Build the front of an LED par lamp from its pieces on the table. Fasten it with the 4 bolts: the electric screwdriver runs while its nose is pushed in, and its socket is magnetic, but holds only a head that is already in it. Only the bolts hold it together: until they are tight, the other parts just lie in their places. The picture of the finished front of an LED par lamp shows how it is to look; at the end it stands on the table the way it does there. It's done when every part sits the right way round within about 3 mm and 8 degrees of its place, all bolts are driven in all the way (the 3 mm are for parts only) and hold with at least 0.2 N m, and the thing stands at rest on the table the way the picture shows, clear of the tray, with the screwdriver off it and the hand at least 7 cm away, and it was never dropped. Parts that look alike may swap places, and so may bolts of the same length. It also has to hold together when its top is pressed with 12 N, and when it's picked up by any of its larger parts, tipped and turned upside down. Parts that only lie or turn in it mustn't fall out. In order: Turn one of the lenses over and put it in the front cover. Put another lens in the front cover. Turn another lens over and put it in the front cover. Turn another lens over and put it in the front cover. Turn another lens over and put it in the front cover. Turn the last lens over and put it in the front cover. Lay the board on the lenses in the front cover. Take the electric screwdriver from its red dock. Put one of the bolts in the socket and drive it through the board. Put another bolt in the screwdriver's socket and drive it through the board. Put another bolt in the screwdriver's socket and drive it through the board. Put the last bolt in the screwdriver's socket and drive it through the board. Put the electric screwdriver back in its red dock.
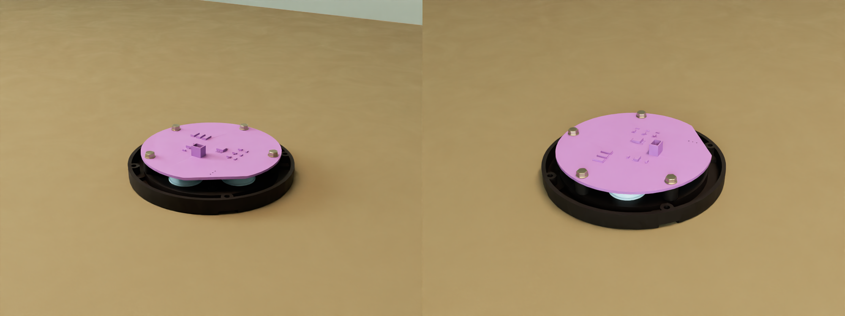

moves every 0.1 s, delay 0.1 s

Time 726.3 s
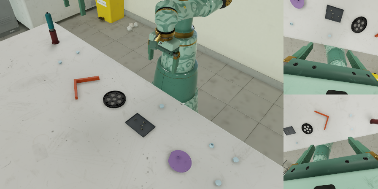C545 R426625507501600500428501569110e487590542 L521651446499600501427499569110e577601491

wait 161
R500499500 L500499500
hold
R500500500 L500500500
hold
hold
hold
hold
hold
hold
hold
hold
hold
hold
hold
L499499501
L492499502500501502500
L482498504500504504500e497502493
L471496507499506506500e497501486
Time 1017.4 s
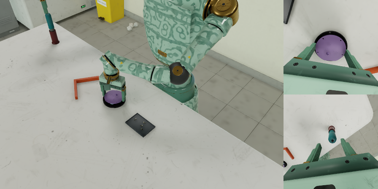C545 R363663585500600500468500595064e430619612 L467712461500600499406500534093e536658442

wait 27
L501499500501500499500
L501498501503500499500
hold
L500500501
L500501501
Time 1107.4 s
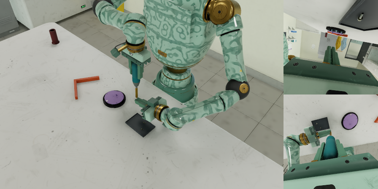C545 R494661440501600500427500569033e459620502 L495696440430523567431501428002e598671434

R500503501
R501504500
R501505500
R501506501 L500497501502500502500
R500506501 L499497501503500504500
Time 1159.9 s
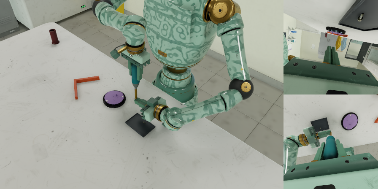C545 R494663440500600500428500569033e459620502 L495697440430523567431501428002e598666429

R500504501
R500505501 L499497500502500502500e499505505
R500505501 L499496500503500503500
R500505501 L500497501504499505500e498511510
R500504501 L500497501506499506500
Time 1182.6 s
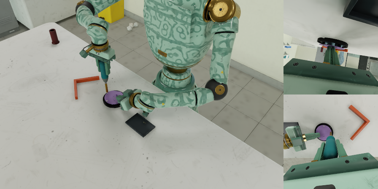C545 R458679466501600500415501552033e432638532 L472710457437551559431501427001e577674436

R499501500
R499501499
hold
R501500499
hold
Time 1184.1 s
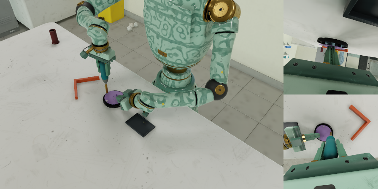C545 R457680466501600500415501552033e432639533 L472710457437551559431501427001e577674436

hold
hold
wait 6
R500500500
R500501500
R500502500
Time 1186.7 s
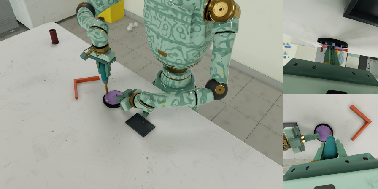C545 R458681466501600500415501552033e432639533 L472710457437551559431500427001e577674436

hold
hold
R500504500
hold
hold
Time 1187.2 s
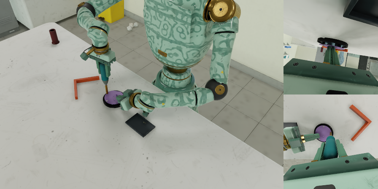C545 R458682466501600500415501552033e432640533 L472710457437551559431500427001e577674436

hold
hold
hold
hold
hold
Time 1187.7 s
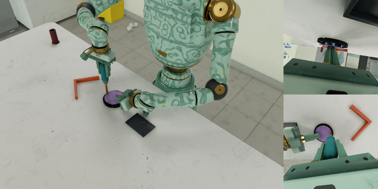C545 R458682466501600500415501552033e433640533 L472710457437551559431500427001e577674436

hold
R500504500
hold
hold
R499503500
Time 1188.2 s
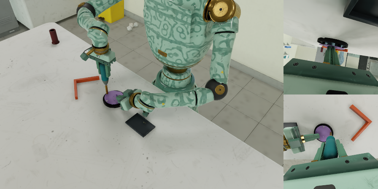C545 R458682466501600500415501552033e433640533 L472710457437551559431500427001e577674436

hold
hold
hold
R500503500
hold
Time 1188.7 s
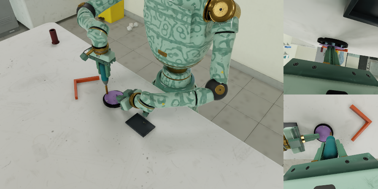C545 R457682466501600500415501552033e433640533 L472710457437551559431500427001e577674436

hold
hold
hold
hold
hold
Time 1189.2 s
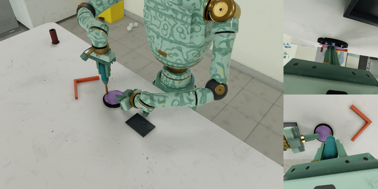C545 R458682466501600500415501552033e433640533 L472710457437551559431500427001e577674436

hold
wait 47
R500501500
R500498500
R500496500
R500492500
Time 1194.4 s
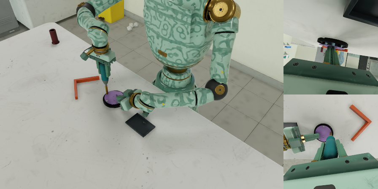C545 R458681466501600500415501552033e432639533 L472710457437551559431501427001e577674436

R500486500
R500478500 L502507501
R500473500e497482497 L502504500
R500474500 L504499498
R500479500 L507492495
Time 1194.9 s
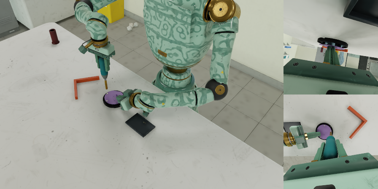C545 R458671466501600500415501552033e431632532 L473710457438552559431501427001e578674436

R500486502500501500500 L511483490498501501500
R499490503500503500500 L516479486495503502500
R499490505500506500500 L518482484490508506500
R498488507500509500500 L518487484484513510500
R498487508500510500500 L515493487478519514500
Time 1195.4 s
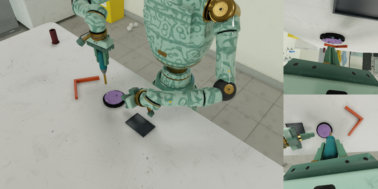C545 R457665468501600500419501559033e429625533 L481701449440555558425485436001e585669430

R498486508500509500500 L510498490472524517500
R498488507500508500500 L508501493469527518500
R498491505500506500500 L507502493469529519500
R499495503 L507502493469531519500
L507502493469532518506e498502501
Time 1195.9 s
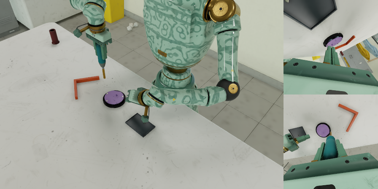C545 R456660471501600500427501569033e427620536 L485701445446566553422437499001e586667429

L507502494470532517500
L507502494471533516500
L507502493472534516500
L507502493472535515500
L507502494473536514500
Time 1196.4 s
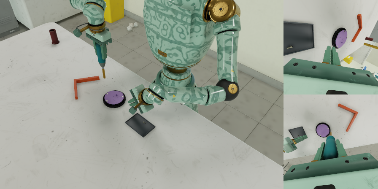C545 R456660471501600500427501569033e427620536 L489703441454576545467438571004e585667429

L507502494474537514500
L508502493475538513500
L508501493475539512500
L507501493476540511500e496499500
L507501494477540510505
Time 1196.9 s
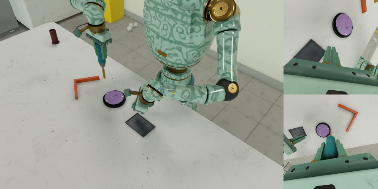C545 R456660471501600500427501569033e427620536 L493704437463585537539478589004e584666428

L508501494479541509500
L508501493479541509500
L507501492480542508500
L507501493481543507500
L507501493482543506500e496500500
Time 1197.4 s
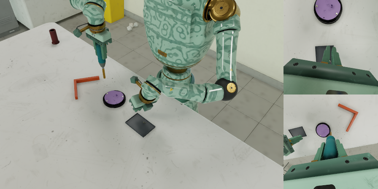C545 R456660471501600500427501569033e427620536 L497705433473592528592515537007e582664426

L508501493483544506500
L508501493484544505500
L507501493485544504500
L507501494486545502500
L507500494487546501504e495500500
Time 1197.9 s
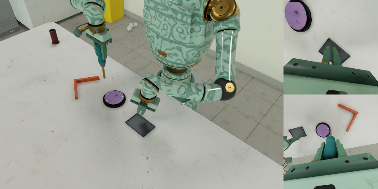C545 R456660471501600500427501569033e427620536 L500705429484597518585523453007e580664426

L507500493488546501500
L508501493489546500500
L508500493490546499500
L508500493491546498500
L507503493492543498500
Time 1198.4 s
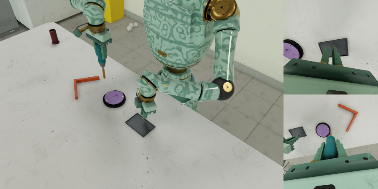C545 R456660471501600500427501569033e427620535 L503706425494600507519508402011e578663425

L506506494493538497500e497505504
L505508496495530497500
L504509497497521498500
L502509498498512499500
L501508499499505500500
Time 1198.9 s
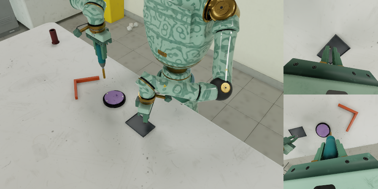C545 R456660471501600500427501569033e427620536 L505710423500600500470500405011e577665427

L501505500
hold
hold
hold
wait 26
L497501502
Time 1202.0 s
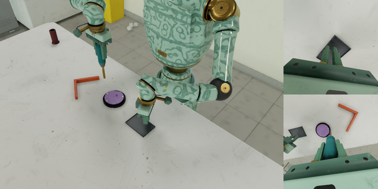C545 R456660471501600500427501569033e427620536 L505712423500600500469500405011e578666428

L493502503500501500500
L491504503
L490506503500501500500
L494506503
L498505502
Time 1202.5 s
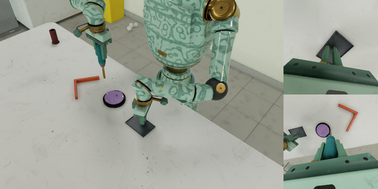C545 R456660471501600500427501569033e427620536 L501714424500600501468501405011e573667430

L500505501
L500504500
hold
hold
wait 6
L501500500500500500497
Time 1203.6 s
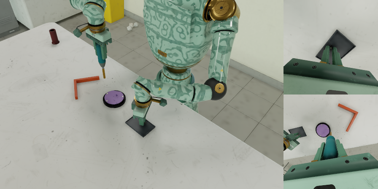C545 R456660471501600500427501569033e427620536 L501716424500600501468500405011e573668430

hold
L501500500500500500497
hold
hold
hold
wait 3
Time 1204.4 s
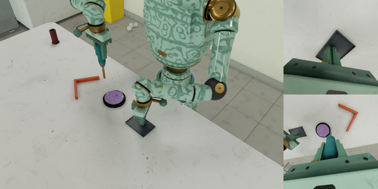C545 R456660471501600500427501569033e427620536 L501716424500600500468500405006e573668430

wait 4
L500500501
hold
hold
L500498500
L499496499
L497495497
L495496496
L496500496
L497503497
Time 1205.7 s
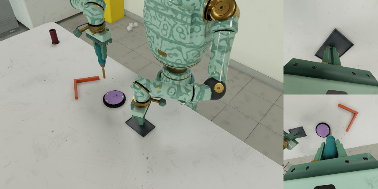C545 R456660471501600500427501569033e427620536 L500714423500600501468501405006e572667430

L499503499
L500502500
hold
L500500500500500500505
hold
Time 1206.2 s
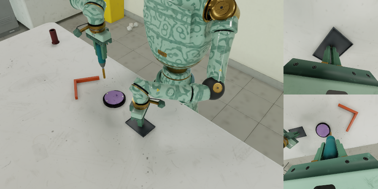C545 R456660471501600500427501569033e427620536 L499716422500600501468501405007e571667430

hold
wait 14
L500499500
L500497500
L502495500
L505493499
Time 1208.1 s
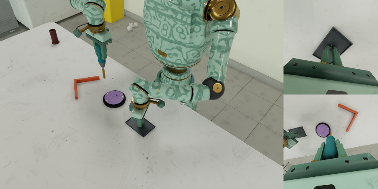C545 R456660471501600500427501569033e427620536 L499715422500600501468501405011e571667430

L508493499
L508493498
L508494498
L507495499
L505497499
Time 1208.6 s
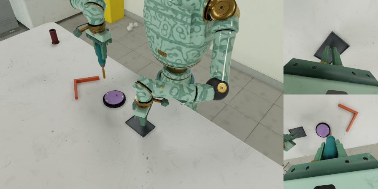C545 R456660471501600500427501569033e427620536 L503712421500600501468501405011e575665428

hold
hold
hold
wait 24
L501500501500499500500
L501502501500497500500
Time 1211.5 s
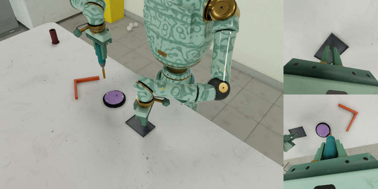C545 R456660471501600500427501569033e427620536 L504712421500600501468501405011e575665428

L501504500500496500500
L500506500500496500500
L500506500
L500506501499499501500
L500505501
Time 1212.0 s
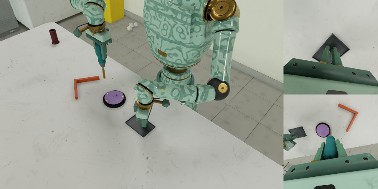C545 R456660471501600500427501569033e427620536 L504715421500600501473500404011e576667429

L501504500e500505504
hold
hold
hold
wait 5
L500500500500500500497
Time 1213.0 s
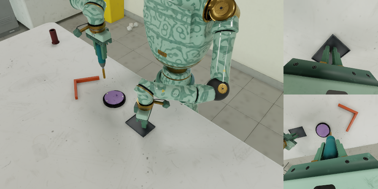C545 R456660471501600500427501569033e427620535 L504716421499600500474500404011e576668430

hold
L500500501501500500497
hold
L501500501500500500500
hold
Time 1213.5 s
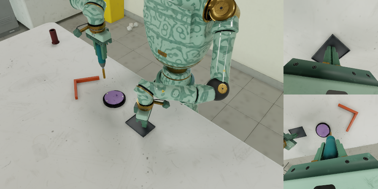C545 R456660471501600500427501569033e427620535 L504716420500600501474500404002e576668430

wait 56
L500499501
L500498500
L500494500
L500490500
L500487501500499500500
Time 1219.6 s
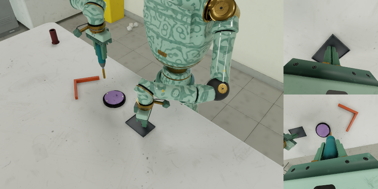C545 R456660471501600500427501569033e427620535 L504714420500600500474500404002e576667429

L500485501500496500500
L501485501500490500500
L500487502500482500500
R502498499 L500491502500473500500
R506498496 L500495503500464500500
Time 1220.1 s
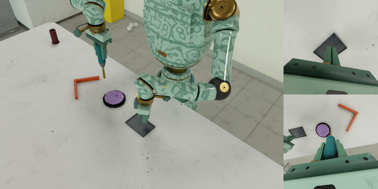C545 R456660471501600500427501569033e427620535 L504707421500600500493500400002e576663426

R512498491 L501497504500457500500e500497498
R519499486e511501482 L501498503500454500500
R527499481 L500499503500454500500
R534498476 L500499503500454500500
R537498472e526497466 L501498503500453500500
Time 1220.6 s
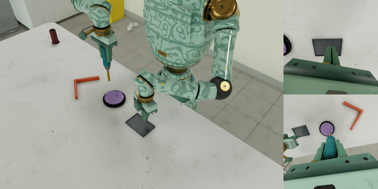C545 R465660463501600500427500569033e434619524 L504706422500600500567500426002e576661424

R539498470 L501498504501453500500
R540498469 L500498504501453501500
R539498470e535498469 L500498504502454501500e502498498
R535498473 L500498504504454501500
R530498477 L499498505507454503500
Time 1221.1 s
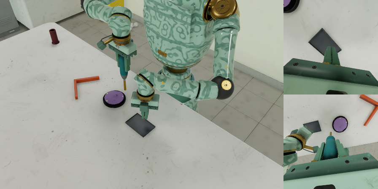C545 R485660447501600501427500569033e451618507 L504706424499600503600501503002e577659423

R523498483 L498498506509455504500
R515499490 L498499506512456505500
R508499495 L498498506515457505500e516506503
R503498498 L498498506517457504500
R501498500 L497497506519458503500
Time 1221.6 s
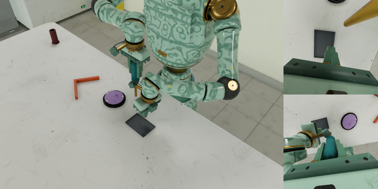C545 R494660440501600500427501569033e459617502 L504705427484597518566497575002e584660423

L497497506521459501500
L498497506522460499500
L498497506524461498500
L498496505526462497500
L498497505527463495500e513505506
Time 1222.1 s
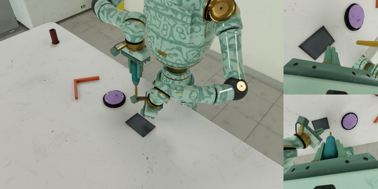C545 R494660440501600500427501569033e459617502 L502704430465586537498460592002e592661424

L498496505528465493500
L498496506530466492500
L498496506531468491500
L498496506533470490500
L498495505534471489500
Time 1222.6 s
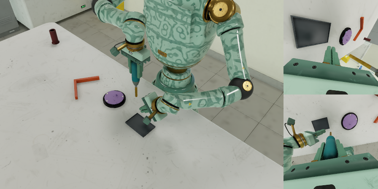C545 R494660440501600500427501569033e459617502 L501702433449568552443427539002e598663427

L499495505535473487500
L499495505536476486500
L499495505537478486500
L499495505537480485500
L499495505538482484500
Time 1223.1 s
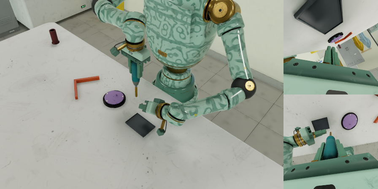C545 R494660440501600500427501569033e459617502 L500699435436544563425447462002e600664428

L497495505536485485500
L495495507531488487500
L493495509523492490500
L492496510514495494500
L492496509507497497500
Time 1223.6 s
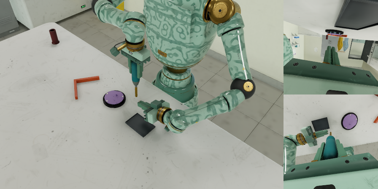C545 R494660440501600500427501569033e459617502 L497697437430524567430497429002e599665429

L494497507503499499500
L496498504
hold
hold
hold
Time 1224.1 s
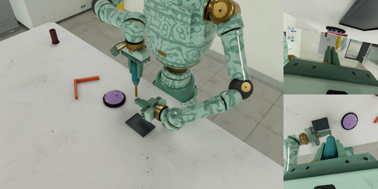C545 R494660440501600500427501569033e459617502 L495696440430522567431501428002e598666429

hold
hold
hold
hold
hold
hold
L500500501
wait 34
R500499500
R500501500
R501503500
R501505500
R501505500
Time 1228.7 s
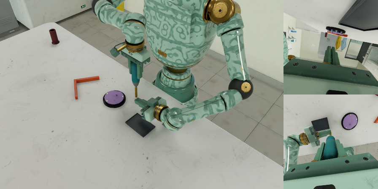C545 R494661440501600500427501569033e459618502 L495696440430522567431501428002e598666429

R500504501
R500504501
R500504501 L500498500
R500505501 L500497500501500501500
R501505501e501508500 L500497501502500502500
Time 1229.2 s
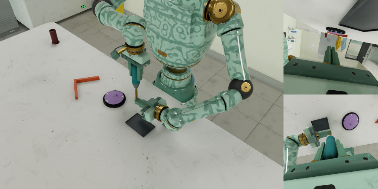C545 R494663440501600500427501569033e459620502 L495697440430523567431501428002e598666429

R500505501 L499497501503500504500
R500505501 L499497501505499506500e497512510
L499496501506499507500
L500497501506500507507e494513513
L499496501506500507500
